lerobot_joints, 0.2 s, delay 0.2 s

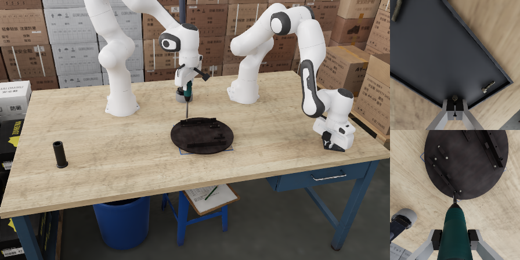R joints 60 -21 -8 156 -5 45 7, 295 -56 237, 1 0 -100, 75 -67 1, 36. L joints -11 38 -9 117 14 26 -103, 603 576 16, 0 0 -100, 95 31 0, 2. Camera 1710 -426 961, -80 23 -56, 26 97 4
{"right_j1.pos": 60.0, "right_j2.pos": -20.7, "right_j3.pos": -8.0, "right_j4.pos": 155.8, "right_j5.pos": -4.5, "right_j6.pos": 44.7, "right_j7.pos": 7.4, "right_grip.pos": 46, "left_j1.pos": -11.3, "left_j2.pos": 38.1, "left_j3.pos": -9.4, "left_j4.pos": 116.8, "left_j5.pos": 13.7, "left_j6.pos": 26.4, "left_j7.pos": -102.9, "left_grip.pos": 2}

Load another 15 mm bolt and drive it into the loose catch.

{"right_j1.pos": 60.0, "right_j2.pos": -20.1, "right_j3.pos": -8.2, "right_j4.pos": 155.6, "right_j5.pos": -4.3, "right_j6.pos": 44.5, "right_j7.pos": 7.0, "right_grip.pos": 33, "left_j1.pos": -11.3, "left_j2.pos": 38.1, "left_j3.pos": -9.5, "left_j4.pos": 116.8, "left_j5.pos": 13.7, "left_j6.pos": 26.4, "left_j7.pos": -102.9, "left_grip.pos": 0}
